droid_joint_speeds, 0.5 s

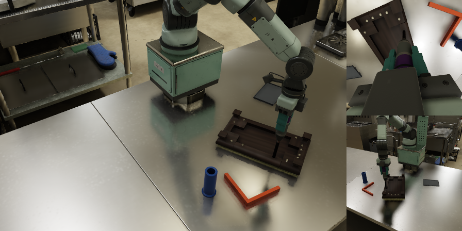R joints 20 50 37 92 -37 51 13, 532 9 190, 1 0 -100, 32 -95 1, 33. Camera 972 -709 882, -63 42 -65, 56 83 0

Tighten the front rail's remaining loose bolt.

[0.02, -0.06, 0.03, 0.00, 0.03, 0.03, -0.05, 0.75]
